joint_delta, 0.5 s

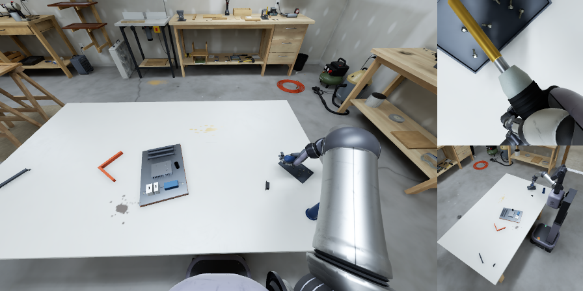R joints 109 20 -27 65 -118 74 -90, 555 -304 867, 65 67 -37, -59 14 -79, 0, tips 14 56 98, 17 61 105, 4 32 102, -10 45 101. Torso joints 766. Base. Head 0 50. Camera 129 -2 1435, 65 0 -76, 0 -100 0

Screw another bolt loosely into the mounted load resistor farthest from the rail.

R534457513602447393282500t502513491i499492499m500496498r500499499 T503 B500500500
